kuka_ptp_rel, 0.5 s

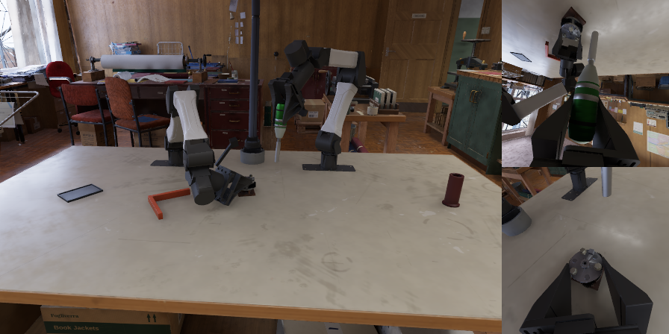R joints 25 49 80 77 37 59, 323 -2 52, -57 62 -54, 73 68 0, 56. L joints 41 -29 113 43 91 0, 289 107 236, 61 -50 -61, 64 77 1, 36. Camera 1361 104 476, -94 -8 -35, -8 100 0

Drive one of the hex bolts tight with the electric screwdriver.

R: GRIP(45.9)
L: PTP_REL {A1 8.31, A2 5.95, A3 2.36, A4 -9.15, A5 0.25, A6 0.14}
L: GRIP(26.3)
